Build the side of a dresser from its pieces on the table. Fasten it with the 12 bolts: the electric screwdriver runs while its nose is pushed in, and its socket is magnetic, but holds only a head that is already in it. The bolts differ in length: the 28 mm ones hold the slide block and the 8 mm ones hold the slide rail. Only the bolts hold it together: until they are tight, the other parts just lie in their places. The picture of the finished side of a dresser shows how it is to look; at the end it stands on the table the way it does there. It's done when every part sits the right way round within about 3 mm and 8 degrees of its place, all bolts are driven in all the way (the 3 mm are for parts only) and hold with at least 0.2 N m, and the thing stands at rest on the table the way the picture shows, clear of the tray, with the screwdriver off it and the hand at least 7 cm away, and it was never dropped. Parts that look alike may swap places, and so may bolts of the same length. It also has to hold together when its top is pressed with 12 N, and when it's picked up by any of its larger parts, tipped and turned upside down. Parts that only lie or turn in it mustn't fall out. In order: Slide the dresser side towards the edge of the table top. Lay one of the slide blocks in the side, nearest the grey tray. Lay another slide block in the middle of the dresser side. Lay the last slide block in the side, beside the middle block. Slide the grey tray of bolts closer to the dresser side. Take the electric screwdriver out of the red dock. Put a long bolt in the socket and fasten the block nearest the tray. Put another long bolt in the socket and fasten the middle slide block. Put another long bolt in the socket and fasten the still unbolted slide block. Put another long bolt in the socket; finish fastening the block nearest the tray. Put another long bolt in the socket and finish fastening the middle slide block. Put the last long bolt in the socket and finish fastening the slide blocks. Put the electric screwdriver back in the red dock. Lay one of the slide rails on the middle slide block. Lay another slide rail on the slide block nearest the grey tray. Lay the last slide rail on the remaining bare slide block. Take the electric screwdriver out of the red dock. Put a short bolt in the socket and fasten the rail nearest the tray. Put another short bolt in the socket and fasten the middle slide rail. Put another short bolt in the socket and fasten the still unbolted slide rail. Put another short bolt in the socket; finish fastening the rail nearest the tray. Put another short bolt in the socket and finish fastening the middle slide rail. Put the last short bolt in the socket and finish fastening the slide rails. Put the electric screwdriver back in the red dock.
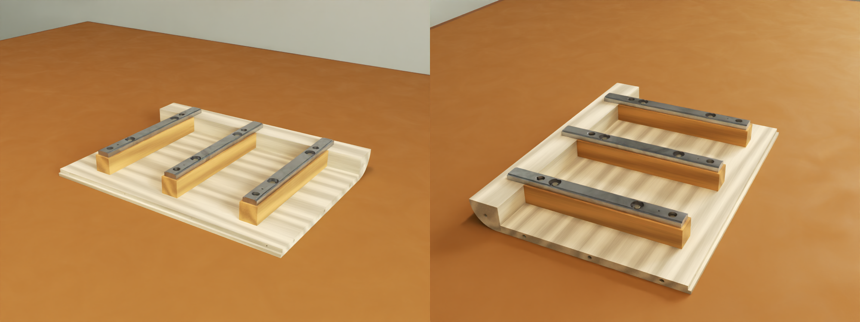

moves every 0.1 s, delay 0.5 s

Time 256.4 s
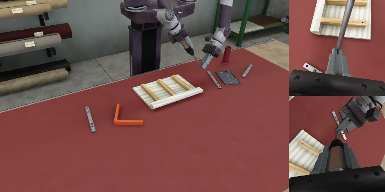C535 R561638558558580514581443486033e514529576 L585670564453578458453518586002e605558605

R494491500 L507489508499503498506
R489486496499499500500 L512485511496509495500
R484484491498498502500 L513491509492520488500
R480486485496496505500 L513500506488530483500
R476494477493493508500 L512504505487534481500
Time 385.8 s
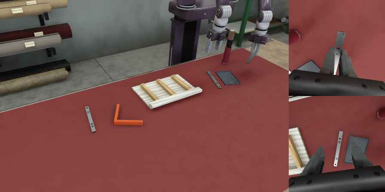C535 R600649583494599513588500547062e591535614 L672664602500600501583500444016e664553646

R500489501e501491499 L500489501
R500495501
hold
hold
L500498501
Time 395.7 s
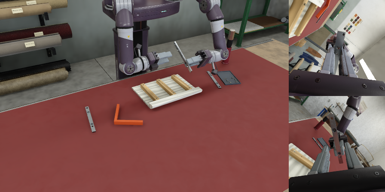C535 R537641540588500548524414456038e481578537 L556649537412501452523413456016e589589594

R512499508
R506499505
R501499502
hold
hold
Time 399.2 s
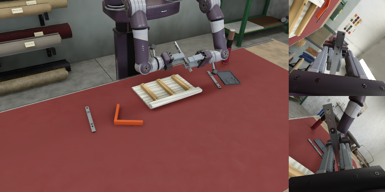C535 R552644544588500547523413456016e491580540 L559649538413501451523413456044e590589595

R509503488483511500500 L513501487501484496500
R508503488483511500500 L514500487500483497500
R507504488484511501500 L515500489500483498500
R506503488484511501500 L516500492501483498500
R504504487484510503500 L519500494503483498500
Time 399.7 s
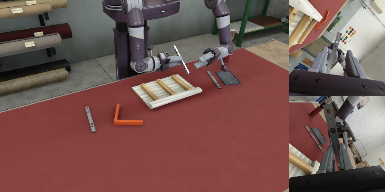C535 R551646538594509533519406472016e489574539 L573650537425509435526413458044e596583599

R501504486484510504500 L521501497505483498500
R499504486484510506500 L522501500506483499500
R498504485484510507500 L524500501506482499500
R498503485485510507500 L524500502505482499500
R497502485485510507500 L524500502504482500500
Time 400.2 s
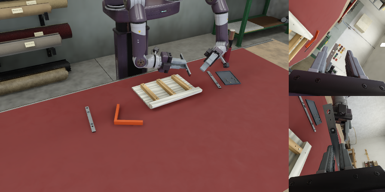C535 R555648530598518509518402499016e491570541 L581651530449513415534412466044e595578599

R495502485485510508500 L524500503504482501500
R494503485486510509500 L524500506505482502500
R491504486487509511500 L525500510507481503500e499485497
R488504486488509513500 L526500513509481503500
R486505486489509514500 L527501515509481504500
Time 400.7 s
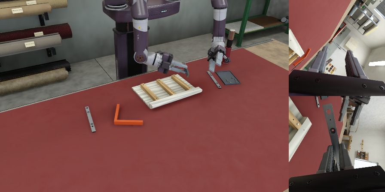C535 R554651522594529484532408523016e494566543 L595651530479523405543415470044e595571600

R485506487489508515500 L528502516508480505500
R486506487490508516500 L528500517508480505500
R486506488492507516500 L525500518508479507500
R485506491494506518500 L522501521509479510500
R485507494496505519500 L519503523510479512500
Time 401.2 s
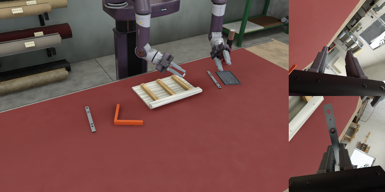C535 R550654513582541460555425536016e497561546 L609652535510535407556421476044e594563600

R485507497498505520500 L516503524511479512500
R484507499501504520500 L513503524512480513500
R485508503505502519500 L505504523516485514500
R487509508509501517500 L495504522519491515500
R489509511512501514500 L487503521521495516500
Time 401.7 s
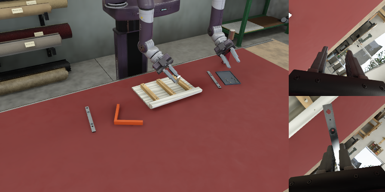C535 R541658507561557444579452538016e501556549 L623653545536553423574433489044e593554600

R490508513515500512500 L484503522521498516500
R493506511512500509500 L486502519517500514500
R496503507506500505500 L490501513511499509500
R498500504503500502500 L495500508508499506500
R498500503503500501500 L494500507507499506500e505496494
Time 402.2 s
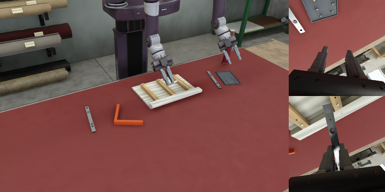C535 R534663509535578449593479532016e504550552 L625656557537580453590456495044e590543601

R497500503503500501500e499501500 L491500507506499507500
R497501502502500502500 L491501508506499506500
R497501503502500502500 L493501510507498505500
R498498503502500501500 L495498510507498504500
R497501504503500502500 L495500509506498505500
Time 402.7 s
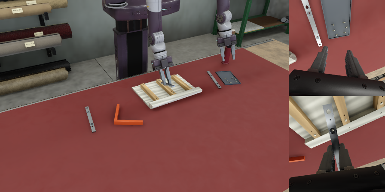C535 R531666513526589462595485529016e505548552 L620657565521595475596476489044e591539601

R498501503503500502500 L494500508506499506500
R498500503502500502500 L493500508507499506500
R498500503502500501500 L493500508506499505500
R500506513506496505500 L492499509507495505500
R508522543519485517500 L490499511508486506500
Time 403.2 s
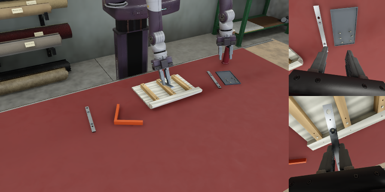C535 R530667514523591466595487529016e504548552 L616658569511599488599487489044e591538600

R512530562526478523500 L488500512510479507500
R509519543516485516500 L489501514511475506500
R505506517506494505500 L488500515510474503500
R500500504 L484500518508474501500
L483500519505478499500
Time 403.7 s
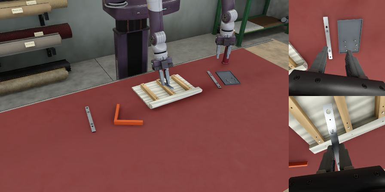C535 R531672523513598484593494536016e509551554 L612658574500600502600500500044e592539600

R498499501 L488500514500488497500
L492500509498496497500
L496499504498500498500
L498499501
hold
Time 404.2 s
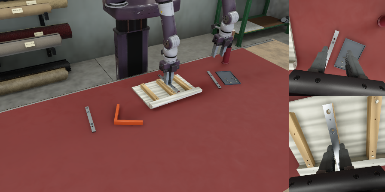C535 R534677535500600500587500549016e515556556 L606659582491598515591502542044e591540599

hold
hold
hold
hold
hold
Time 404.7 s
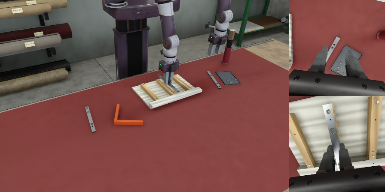C535 R534677535500600500587500549016e515557556 L604659585493599513588500547044e590538600

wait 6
R499504500
R498512500499500499500
R498514500
R499510500
R499505501
hold
hold
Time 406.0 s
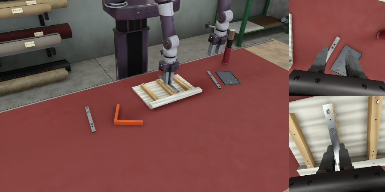C535 R534679534500600500587500549016e515559556 L604659585493599513588500547044e590538600

hold
hold
R499501500
R499502500499501499500
hold
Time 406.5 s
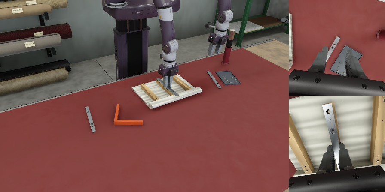C535 R534683535501600500587500549016e515562556 L604659585493599513588500547044e590538600

hold
hold
R500501500
hold
R499501500
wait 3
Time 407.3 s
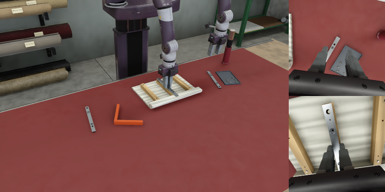C535 R534684535501600499588499548016e515562556 L604659585493599513588500547044e590538600

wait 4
R499499500
R499498500499500500500
hold
hold
R499498500
hold
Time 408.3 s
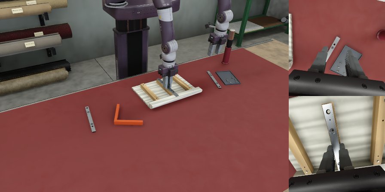C535 R534684535501600499588499548016e515562556 L604659585493599513588500547044e590538600

hold
hold
R499500501
R499501501
R499502501
R499502500
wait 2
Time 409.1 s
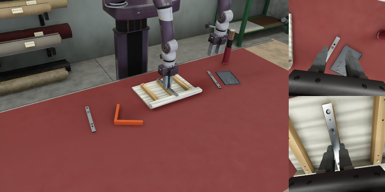C535 R534684534501600498588500548016e515562556 L604659585493599513588500547044e590538600

hold
hold
hold
hold
hold
hold
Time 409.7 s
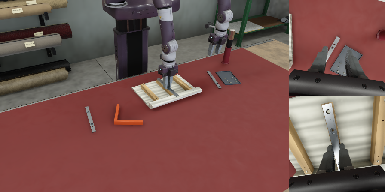C535 R534684535501600498588500548016e515562556 L604659585493599513588500547044e590538600

Re496505503
hold
R499501500
R499496500
R499491500
R499488500
R498490501500500499500
R499494501
hold
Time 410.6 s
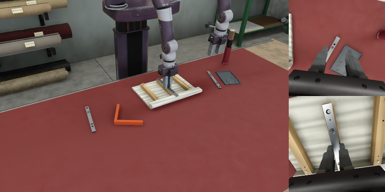C535 R534684535501600498588500548016e514562557 L604659585493599513588500547044e590539601

hold
hold
hold
hold
hold
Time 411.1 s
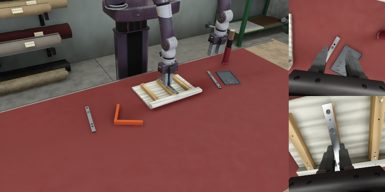C535 R534680534502600498588499548016e513559557 L604659585493599513588500547044e590539601

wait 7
R499500501
R499503501
R499506501500501501500
R499507501
R499505501
hold
R499499500
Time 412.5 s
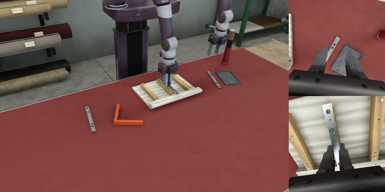C535 R534681535502600498588499548016e514560557 L604659585493599513588500547044e590539601

hold
hold
hold
R500500501
R500502501499499499500
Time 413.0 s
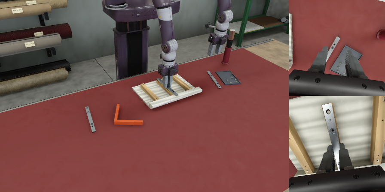C535 R534683535501600498588500547016e514562557 L604659585493599513588500547044e590539601

R499502500
R499502500
hold
hold
R499501500500500500500
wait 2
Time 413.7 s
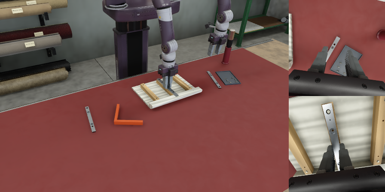C535 R534684535502600498588500548016e514563557 L604659585493599513588500547044e590539601

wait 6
R499499501
R499497500499500499500
hold
R499497501500500500500
hold
hold
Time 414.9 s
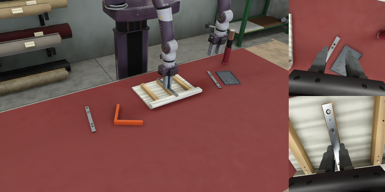C535 R534684535502600498588500548016e514563557 L604659585493599513588500547044e590539601

hold
R499500500
R499501500
R499502501
R500502501
R499502500
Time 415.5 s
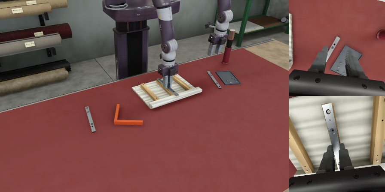C535 R534683535502600497588500548016e514562557 L604659585493599513588500547044e590539601

hold
hold
hold
hold
hold
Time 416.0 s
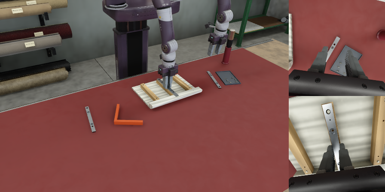C535 R534684535502600497588500548016e514563557 L604659585493599513588500547044e590539601

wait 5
R499499500
R499494500
R499490500
R499489501
R499492501
R499495501
hold
hold
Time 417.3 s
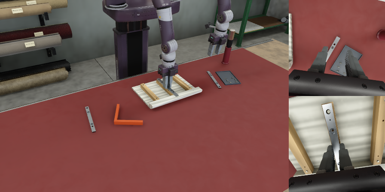C535 R534683534502600497588500548016e514561557 L604659585493599513588500547044e590539601

hold
hold
hold
hold
hold
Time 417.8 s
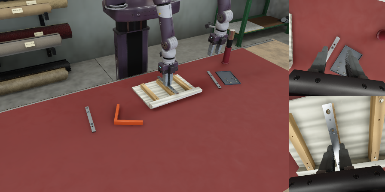C535 R534680535502600497588500548016e514559557 L604659585493599513588500547044e590539601

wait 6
R500499500499500499500
R500501500497499498500
R499503500496499497500
R499505500496500498500
R499506501498500499500
R500503501
hold
hold
hold
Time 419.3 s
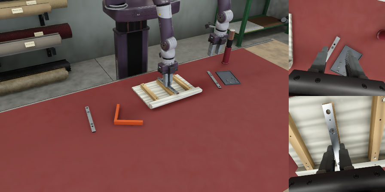C535 R534682534505600493587499549016e514560558 L604659585493599513588500547044e590539601

hold
R499502500
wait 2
R499500499
hold
R499501500
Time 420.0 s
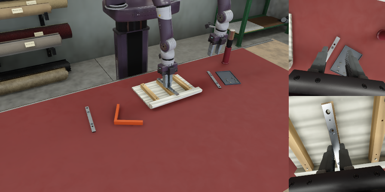C535 R534683535505600493587499549016e514561558 L604659585493599513588500547044e590539601

hold
hold
hold
hold
hold
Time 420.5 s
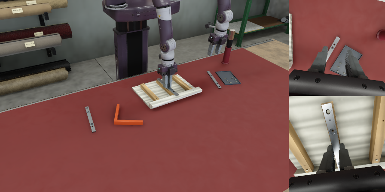C535 R534683535505600493588499548016e514561558 L604659585493599513588500547044e590539601

hold
Re496504504
hold
hold
hold
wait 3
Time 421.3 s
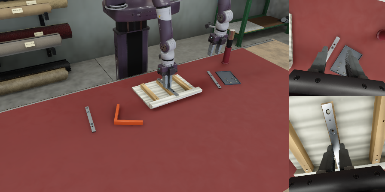C535 R534684535505600493587499549016e513562559 L604659585493599513588500547044e589539601

L499499501
hold
hold
hold
hold
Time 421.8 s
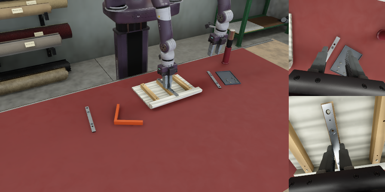C535 R534684535505600492587499549016e513562559 L604659585493599513588500547044e589539601

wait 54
R499498500
R499497500499500499520
hold
hold
hold
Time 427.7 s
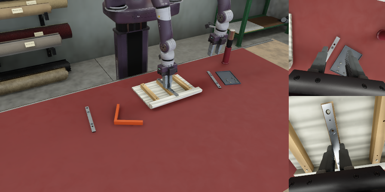C535 R534684535505600492587499549016e513562559 L604659585493599513588500547044e589539601

R499493500
R498482500
R495474506501500501516
R490472515502500502500
R488476519503500502500
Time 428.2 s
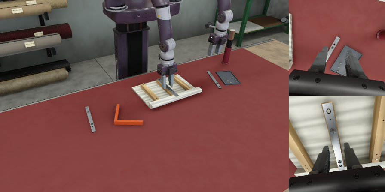C535 R534683534506599492587499548036e513561559 L604659585493599513588500547044e589539601

R490484517503500502500
R493492511502500502500
R496497505
hold
hold
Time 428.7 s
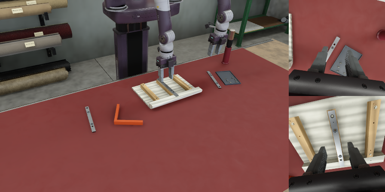C535 R531671539504600494588499548052e511549562 L604659585493599513588500547044e589539601

hold
hold
hold
hold
hold
hold
